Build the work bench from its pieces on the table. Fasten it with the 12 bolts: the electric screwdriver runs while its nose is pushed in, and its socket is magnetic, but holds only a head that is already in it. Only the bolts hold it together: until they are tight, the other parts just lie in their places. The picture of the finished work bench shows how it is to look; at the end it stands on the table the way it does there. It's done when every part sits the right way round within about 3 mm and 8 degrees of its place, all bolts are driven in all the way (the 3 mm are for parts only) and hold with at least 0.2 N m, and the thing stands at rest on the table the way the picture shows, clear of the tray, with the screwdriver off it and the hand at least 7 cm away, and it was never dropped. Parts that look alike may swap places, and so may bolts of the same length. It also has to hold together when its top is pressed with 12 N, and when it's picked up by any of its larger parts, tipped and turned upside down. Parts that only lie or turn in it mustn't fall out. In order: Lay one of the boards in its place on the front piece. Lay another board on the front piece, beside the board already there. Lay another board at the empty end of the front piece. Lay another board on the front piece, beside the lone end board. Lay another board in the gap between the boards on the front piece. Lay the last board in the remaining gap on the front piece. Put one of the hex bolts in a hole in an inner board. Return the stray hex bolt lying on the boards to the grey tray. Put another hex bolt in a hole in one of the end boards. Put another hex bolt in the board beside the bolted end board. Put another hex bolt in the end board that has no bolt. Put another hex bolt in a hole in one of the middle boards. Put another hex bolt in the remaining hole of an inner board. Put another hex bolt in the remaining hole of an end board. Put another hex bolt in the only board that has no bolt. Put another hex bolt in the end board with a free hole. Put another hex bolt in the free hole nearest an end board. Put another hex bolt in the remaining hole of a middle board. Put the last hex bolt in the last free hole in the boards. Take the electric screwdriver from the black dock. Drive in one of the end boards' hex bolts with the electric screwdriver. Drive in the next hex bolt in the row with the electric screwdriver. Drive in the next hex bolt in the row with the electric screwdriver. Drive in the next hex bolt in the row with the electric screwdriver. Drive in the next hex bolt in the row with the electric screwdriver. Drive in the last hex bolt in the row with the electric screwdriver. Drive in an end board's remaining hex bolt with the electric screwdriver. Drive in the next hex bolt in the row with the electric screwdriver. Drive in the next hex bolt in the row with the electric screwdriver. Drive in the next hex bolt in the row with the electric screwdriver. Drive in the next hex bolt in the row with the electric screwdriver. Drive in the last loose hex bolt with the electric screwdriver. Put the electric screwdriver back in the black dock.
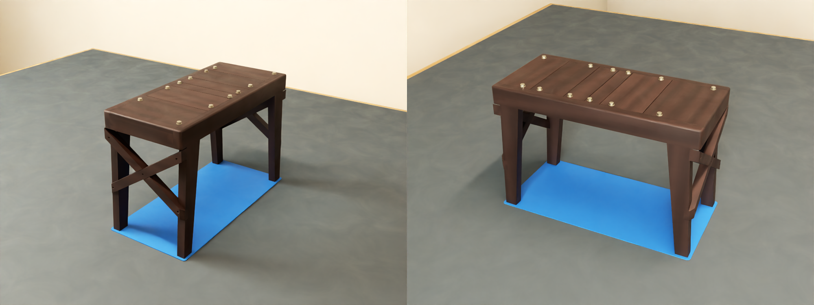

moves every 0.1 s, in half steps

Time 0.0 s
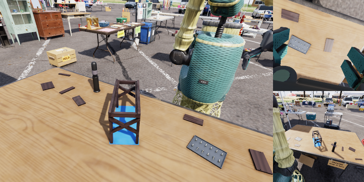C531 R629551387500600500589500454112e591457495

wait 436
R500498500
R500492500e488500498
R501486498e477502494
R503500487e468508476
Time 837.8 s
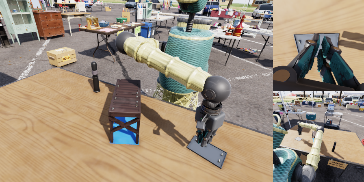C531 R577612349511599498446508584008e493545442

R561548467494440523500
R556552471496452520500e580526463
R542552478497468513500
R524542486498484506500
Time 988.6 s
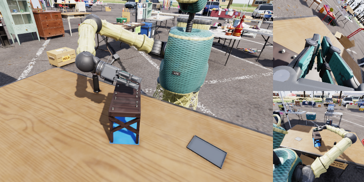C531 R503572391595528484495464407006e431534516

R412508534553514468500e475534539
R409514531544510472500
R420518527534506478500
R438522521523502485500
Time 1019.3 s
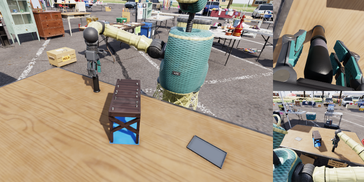C531 R438600472500600500479500402053e424551591

R502500501500500500460
R503500500500500500490
R503500500500500500490
R503500500500500500490
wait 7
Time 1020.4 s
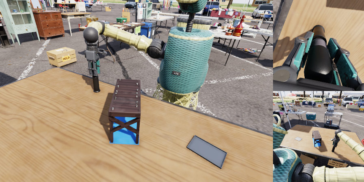C531 R438600472499600500479499402033e424551592

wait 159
R501494498
R501486498
R501476498
R503468500
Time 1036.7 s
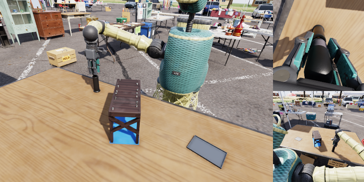C531 R438597472500600500479500402033e424550591

R503458500e501490496
R501448498
R502434501
R502416501
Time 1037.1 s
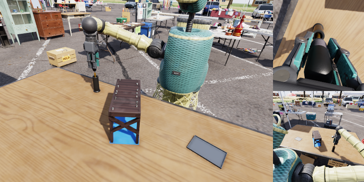C531 R438585472500600499479499402033e425547591

R503406500
R503400500502500501500
R503398500e514454486
R503398497
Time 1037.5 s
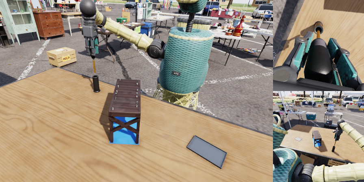C531 R438564472499600500479500402033e428537589

R512404486
R526408475
R543424461e522430458
R559442445
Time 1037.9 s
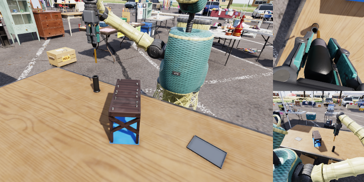C531 R443547467499600500479500402033e432523582

R566468433
R573486428e524442437
R574496427
R573500428
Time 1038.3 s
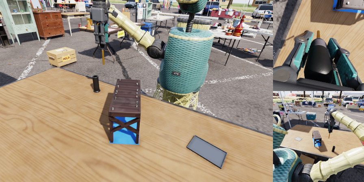C531 R460543450499600501479501402033e438509568

R573500428e526456431
R576500428
R573502428
R570502431e529466431
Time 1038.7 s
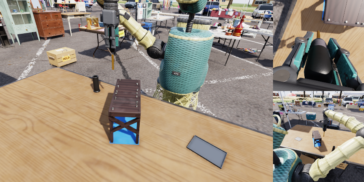C531 R476544435499600501479501402033e445498553

R560510443
R545524459
R524526478
R508522494
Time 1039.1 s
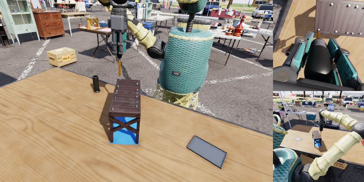C531 R484548427499600500479500402033e449495542

R502514501
hold
hold
hold
hold
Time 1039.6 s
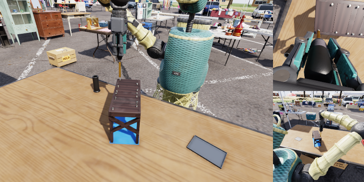C531 R484550428499600500479500402033e449495543

hold
hold
hold
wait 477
R501502498e494508498
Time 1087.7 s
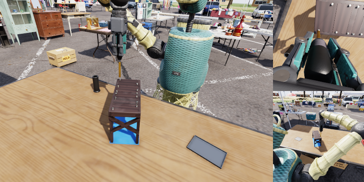C531 R484550428499600500479500402033e449495543

R504506498
R504510498
R504510498
R503508500
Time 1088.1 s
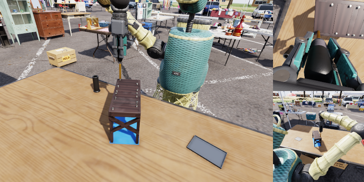C531 R484552427499600500479500402033e448496542

hold
R500502500
R500502500
R500502500
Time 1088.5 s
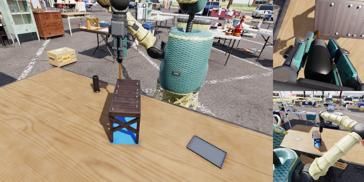C531 R484553427499600500479500402033e448497542

R500502500
R500504500
R500506500
R501508498
R501508498
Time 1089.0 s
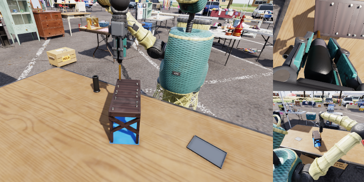C531 R484554427499600500479500402033e448497542

R501508498
R500510500
hold
hold
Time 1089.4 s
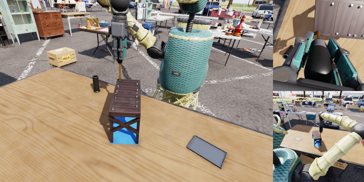C531 R484554427499600500479500402033e448497542

hold
hold
R500508500
hold
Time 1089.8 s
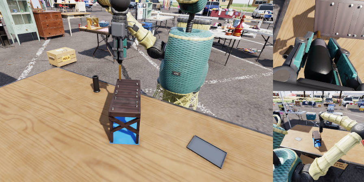C531 R484554427499600500479500402033e448497542

hold
hold
R501508498
hold
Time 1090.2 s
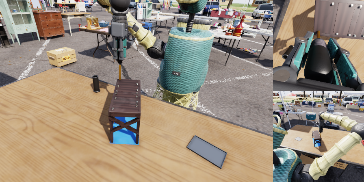C531 R484554427499600500479500402033e448497542

hold
R500508500
hold
R500508500
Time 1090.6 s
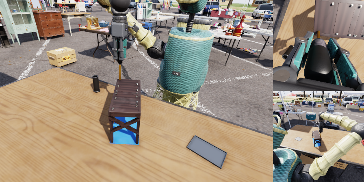C531 R484555427499600500479500402033e448497542

hold
hold
hold
R500508500
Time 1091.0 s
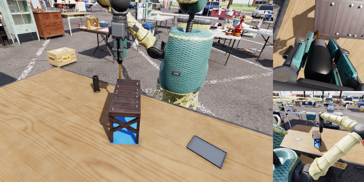C531 R484555427499600500479500402033e448497542

hold
hold
hold
R500508500
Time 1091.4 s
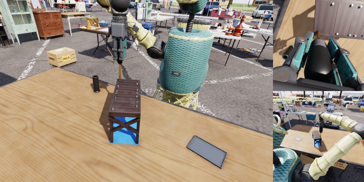C531 R484555427499600500479499402033e448497542

hold
R501508498
hold
hold
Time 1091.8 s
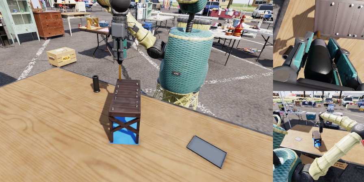C531 R484555427499600500479500402033e448497542

R500508500
hold
hold
R501508498
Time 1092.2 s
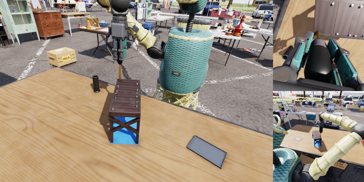C531 R484555427499600500479499402033e448497542

hold
hold
R500508500
hold
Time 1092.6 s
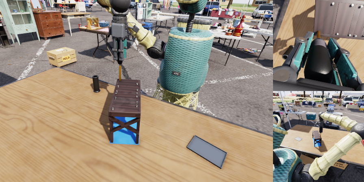C531 R484555427499600500479500402033e448497542

R500508500
hold
hold
R501510498
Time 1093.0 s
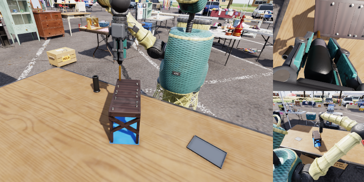C531 R484555427499600500479499402033e448497542

hold
hold
R500508500
hold
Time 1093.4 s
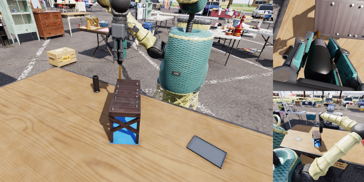C531 R484556427499600500479500402033e448497542

hold
hold
hold
hold
hold
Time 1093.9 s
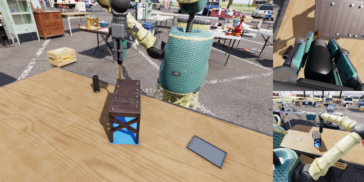C531 R484556427499600500479499402033e448497542

hold
hold
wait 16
R500506500
R500498500
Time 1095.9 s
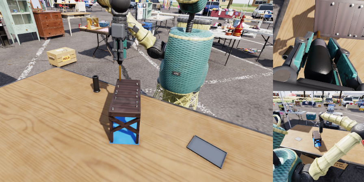C531 R484555427499600500479499402033e448497542

R500492500
R501486498e497502497
R501476496
R501464493
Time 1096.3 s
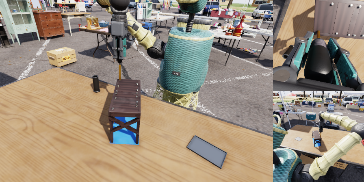C531 R484552427499600500479500402033e448497541

R502470476
R501484449
R501498430e517494439
R501500430
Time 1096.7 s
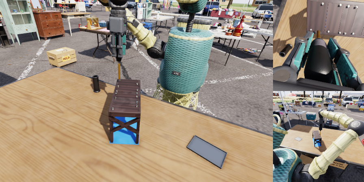C531 R484549417499600501479500402033e451494533

R500502448
R500506469
R502508486
hold
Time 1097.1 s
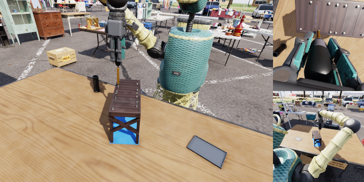C531 R484550409499600500479500402033e454494526

hold
R502496501
hold
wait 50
R500500500
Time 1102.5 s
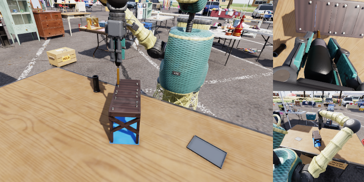C531 R484550409499600500479500402033e454494526

R500504500
R502508501
R502508501
R502504501
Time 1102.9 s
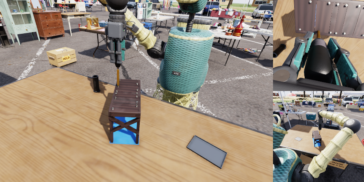C531 R484552409499600500479500402033e453494526

R503502500
R503502500e494508498
R502502501
R502504501
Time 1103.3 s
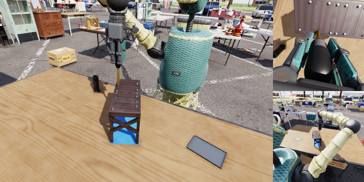C531 R484553409499600500479500402033e453495526

R502506501
R501508498
R501510498
R500510500
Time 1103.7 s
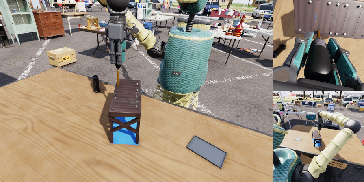C531 R484553410499600500479499402033e453495526

R500510500
R501510498
R501510498
R501510498
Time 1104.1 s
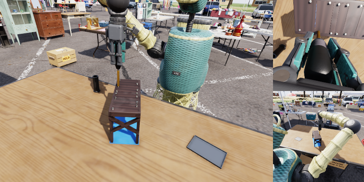C531 R484554410499600500479500402033e453495526

hold
hold
hold
hold
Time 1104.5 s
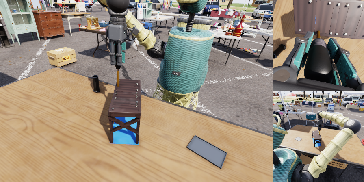C531 R484554410499600500479500402033e453495526

R501510498
hold
hold
hold
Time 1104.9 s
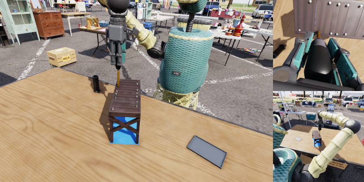C531 R484555410498600500479500402033e453495526

hold
hold
R500510500
hold
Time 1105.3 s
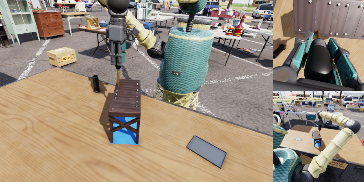C531 R484555410498600500479499402033e453495526

hold
hold
hold
hold
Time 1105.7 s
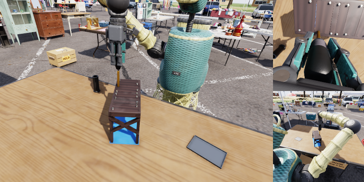C531 R484555410499600500479499402033e453495526

hold
R500510497
hold
hold
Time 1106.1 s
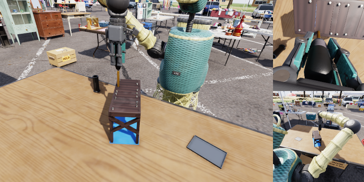C531 R484555410499600500479500402033e453495525

hold
hold
hold
hold
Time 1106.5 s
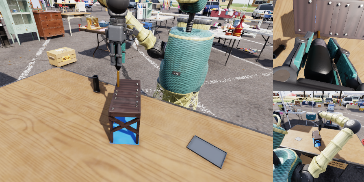C531 R484555410499600500479500402033e453495525

hold
hold
hold
R501510498
